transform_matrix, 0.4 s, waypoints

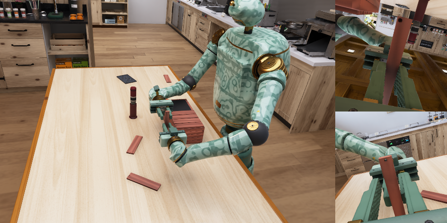R 486 140 960, 1 100 1, 100 -1 0, 31. L 487 166 924, 0 -100 0, 100 0 0, 17. Base. Camera 785 1093 1575, -26 -82 -51, -96 26 7
right matrix: 0.001 1.000 0.007 0.486 -0.010 -0.007 1.000 0.140 1.000 -0.001 0.010 0.960; gripper: 0.031
left matrix: 0.001 1.000 -0.003 0.487 0.003 -0.003 -1.000 0.166 -1.000 0.001 -0.003 0.924; gripper: 0.017
base: 0.000 0.000 0.000

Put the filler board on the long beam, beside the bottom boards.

right matrix: 0.001 1.000 0.005 0.487 -0.009 -0.005 1.000 0.141 1.000 -0.001 0.009 0.960; gripper: 0.028
left matrix: 0.001 1.000 -0.003 0.487 0.003 -0.003 -1.000 0.166 -1.000 0.001 -0.003 0.925; gripper: 0.015
